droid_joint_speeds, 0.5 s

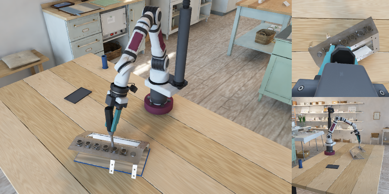R joints -20 19 100 -26 49 20, 450 128 229, 36 -2 -93, -8 -100 -1, 28. Camera 838 678 850, -59 -55 -59, -68 73 0

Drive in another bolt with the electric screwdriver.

[0.01, 0.01, -0.01, 0.00, 0.00, -0.01, 1.00]
